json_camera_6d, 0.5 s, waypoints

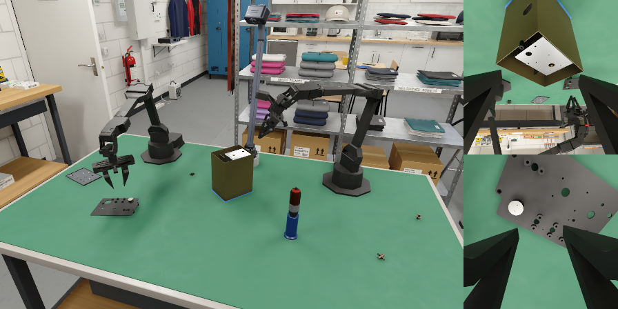R -446 117 1196, 2 89 45, -88 23 -42, 38. L 115 -86 1201, -58 70 42, -20 38 -90, 66. Camera 1507, 0 -89 -45
{"right": {"position": [-0.446, 0.117, 1.196], "rotation": [0.473, 0.384, -0.793, -0.881, 0.228, -0.416], "gripper": 0.038}, "left": {"position": [0.115, -0.086, 1.201], "rotation": [0.792, 0.605, 0.080, -0.200, 0.381, -0.903], "gripper": 0.066}}

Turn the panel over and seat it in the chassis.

{"right": {"position": [-0.410, 0.163, 1.225], "rotation": [0.458, 0.372, -0.807, -0.887, 0.254, -0.387], "gripper": 0.038}, "left": {"position": [0.115, -0.086, 1.201], "rotation": [0.792, 0.605, 0.081, -0.199, 0.381, -0.903], "gripper": 0.066}}
